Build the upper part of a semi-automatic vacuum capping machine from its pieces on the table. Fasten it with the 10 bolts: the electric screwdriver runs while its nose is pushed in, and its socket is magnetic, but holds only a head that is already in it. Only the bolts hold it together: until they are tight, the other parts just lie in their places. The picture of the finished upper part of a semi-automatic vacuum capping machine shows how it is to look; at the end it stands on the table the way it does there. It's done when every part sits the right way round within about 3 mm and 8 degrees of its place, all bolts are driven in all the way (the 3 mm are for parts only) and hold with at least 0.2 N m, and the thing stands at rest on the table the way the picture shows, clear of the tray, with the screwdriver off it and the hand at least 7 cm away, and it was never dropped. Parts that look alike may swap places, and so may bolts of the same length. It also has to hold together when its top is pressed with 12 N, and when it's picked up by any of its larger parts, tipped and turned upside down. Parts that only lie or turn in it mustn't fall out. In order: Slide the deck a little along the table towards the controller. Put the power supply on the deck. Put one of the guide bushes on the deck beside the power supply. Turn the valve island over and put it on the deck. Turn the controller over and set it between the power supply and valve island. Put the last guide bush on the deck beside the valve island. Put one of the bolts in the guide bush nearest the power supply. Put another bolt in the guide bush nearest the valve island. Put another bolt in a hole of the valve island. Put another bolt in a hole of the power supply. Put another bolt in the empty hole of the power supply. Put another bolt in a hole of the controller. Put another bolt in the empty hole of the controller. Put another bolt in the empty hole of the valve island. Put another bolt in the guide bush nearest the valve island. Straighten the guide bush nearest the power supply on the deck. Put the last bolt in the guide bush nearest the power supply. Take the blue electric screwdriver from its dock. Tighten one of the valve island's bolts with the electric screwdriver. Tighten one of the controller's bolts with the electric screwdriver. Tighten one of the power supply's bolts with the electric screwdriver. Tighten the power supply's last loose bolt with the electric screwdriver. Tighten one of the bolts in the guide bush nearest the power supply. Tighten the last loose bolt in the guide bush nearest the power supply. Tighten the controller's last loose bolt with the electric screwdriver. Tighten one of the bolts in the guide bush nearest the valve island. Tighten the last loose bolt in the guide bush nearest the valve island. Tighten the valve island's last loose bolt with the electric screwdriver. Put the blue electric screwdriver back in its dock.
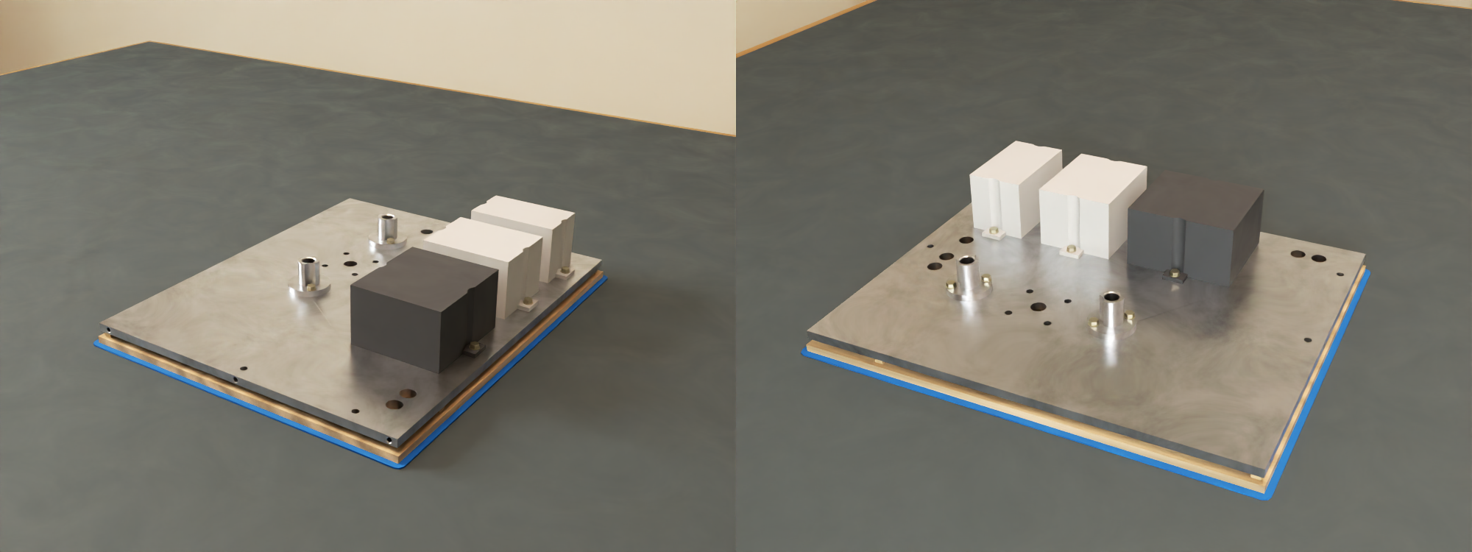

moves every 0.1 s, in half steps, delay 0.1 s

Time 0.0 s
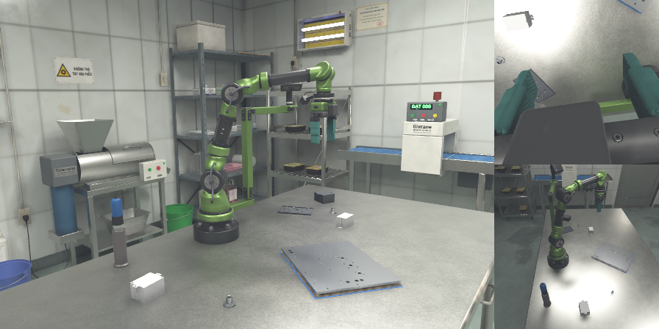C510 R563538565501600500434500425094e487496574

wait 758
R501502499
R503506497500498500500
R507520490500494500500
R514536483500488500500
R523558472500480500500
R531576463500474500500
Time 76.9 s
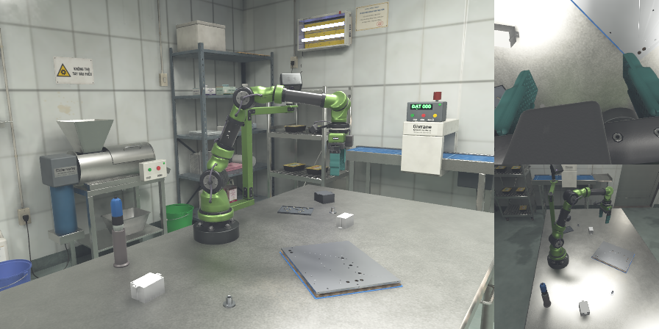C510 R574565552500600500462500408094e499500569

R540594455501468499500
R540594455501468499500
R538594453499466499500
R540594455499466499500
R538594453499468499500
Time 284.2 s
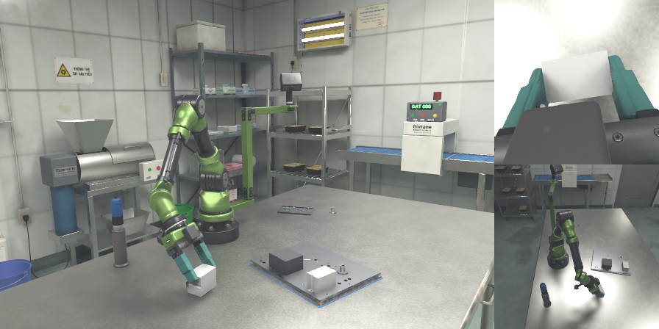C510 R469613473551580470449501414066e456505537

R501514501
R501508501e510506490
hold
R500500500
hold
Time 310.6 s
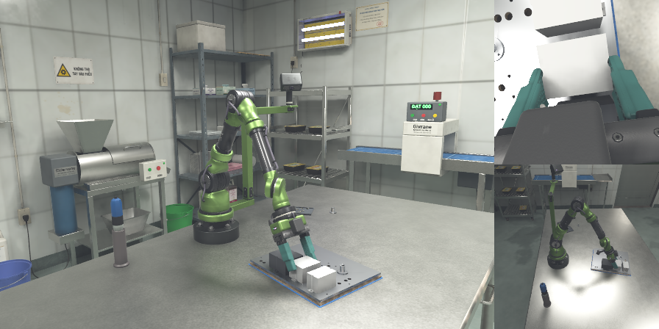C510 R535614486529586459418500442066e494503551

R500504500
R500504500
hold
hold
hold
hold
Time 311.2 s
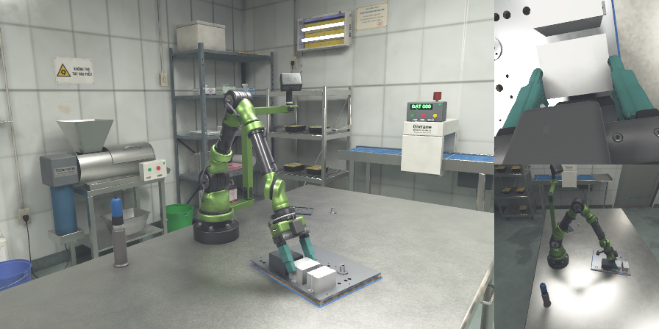C510 R535615486530586459418500442066e492503549

hold
hold
hold
hold
hold
hold
R500502500500500500514
R500502500500500500512
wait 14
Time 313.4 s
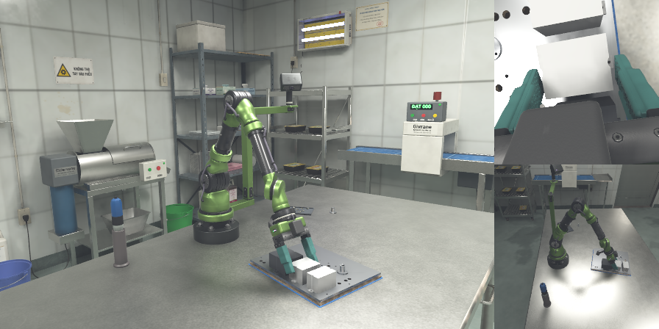C510 R535615486530586459418500442078e492503548

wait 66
R499498501
R496490504
R494482508
R491472511
R489460517
R491448520
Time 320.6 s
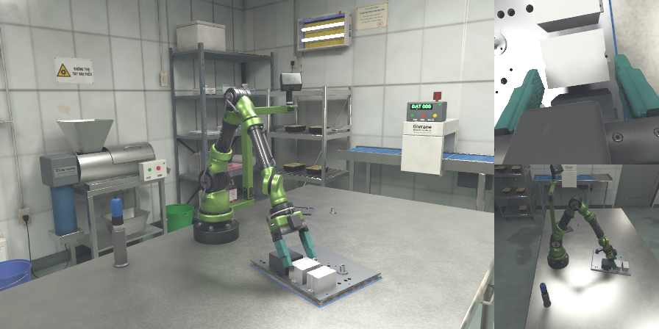C510 R533611488530586459419500442078e492501553

R499440521501498501460
R507440533501494504460
R517444551501492507460
R525458571501488510500e457486545
R532474586501486513500
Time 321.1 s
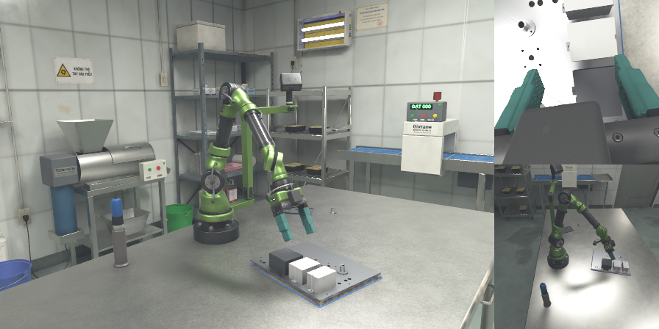C510 R535595498529587461421499438078e487496570

R535486595503484514500e455492511
R539494602503482514460
R539496602503480514473
R539496605504480513500
R538496603504480513500
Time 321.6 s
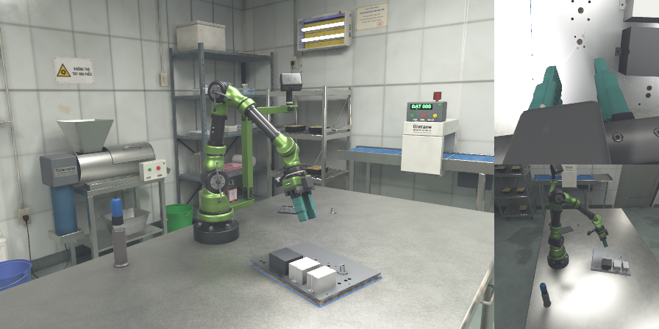C510 R545592524524592467433491426038e478494575

R538498603504480513500
R539500602504480513500e517502506
R538500603506480511500
R542500610506478511500
R542502610506478511500
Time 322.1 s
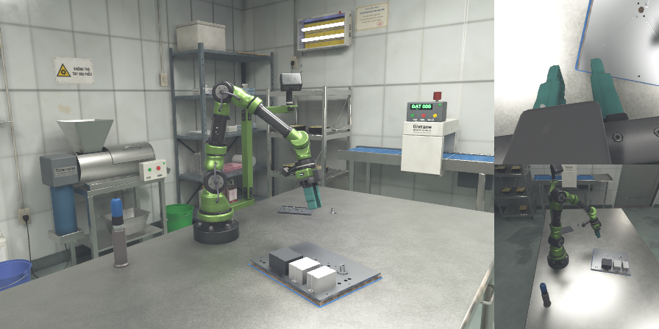C510 R554592548519595474446487416031e480494577

R542504605506478511500
R541504603507478510500e545512514
R541504603507478510500
R539502602507480510500e549516513
R539504605507480510500
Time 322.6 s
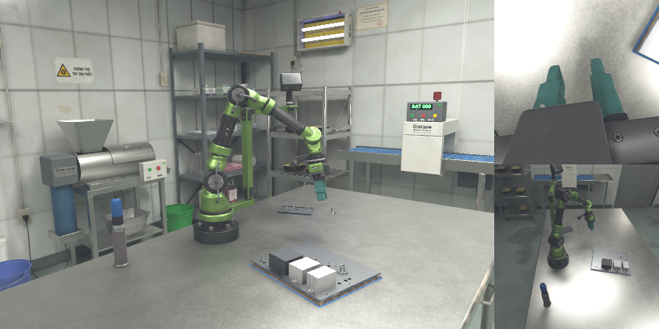C510 R567593579513598483468488406031e491497581

R538506603506480509500e554522514
R539506605506478509500
R541504601508478509500
R538506603508478509500e558536519
R537508602507480507500
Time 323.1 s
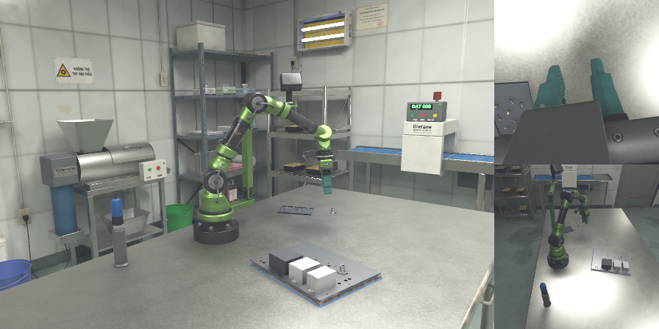C510 R577594607507599490487491401031e506504586

R537512599508480506500e559546523
R537518596508480506500e561554521
R534528588508482506500
R529542578507484504500e557564523
R522554559506486503500
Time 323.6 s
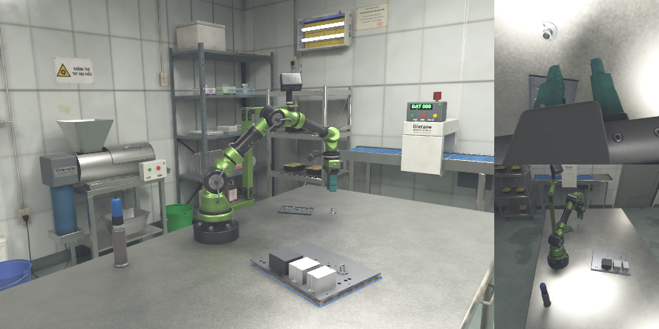C510 R586598630502600497504497400031e522517592

R517564540504492501500
R510558524503494500500e530540504
R506546511
R503530503
R501516501
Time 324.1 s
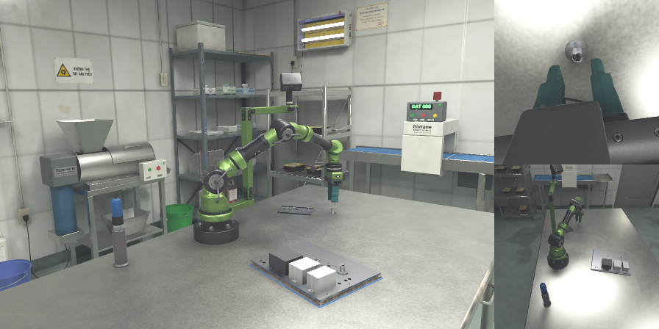C510 R590613640500600500512500401031e531530595

hold
hold
R500500500
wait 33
R500504500
R500508500
R500522500
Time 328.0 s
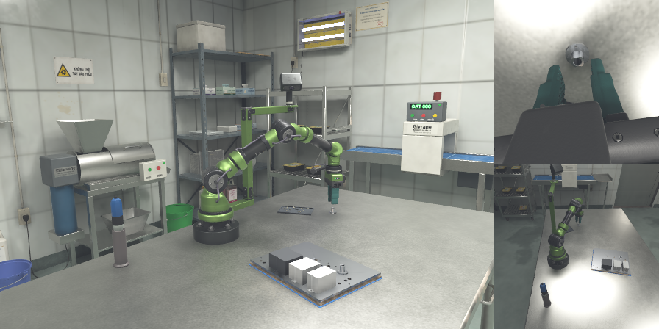C510 R590614640500600500512500401031e532531595

R501534499
R500538500
R500532500
R500522500
R500512500
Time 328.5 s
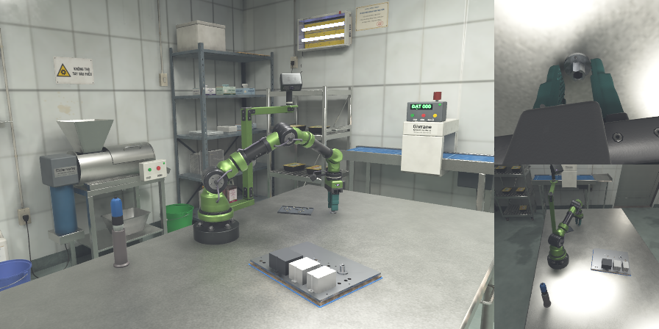C510 R590622640500600500512500401031e534534596

hold
hold
R500500500500500500469
hold
hold
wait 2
